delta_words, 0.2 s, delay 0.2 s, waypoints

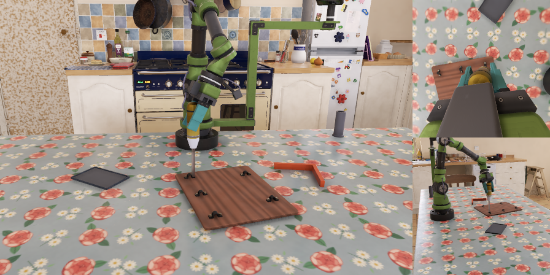R -42 257 920, -42 89 -17, -31 4 95, 41. Camera 433, 0 31 95, 100 -1 0

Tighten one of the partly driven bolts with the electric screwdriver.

R right 4 near 10 tipaway 3 tipleft 1 close 40
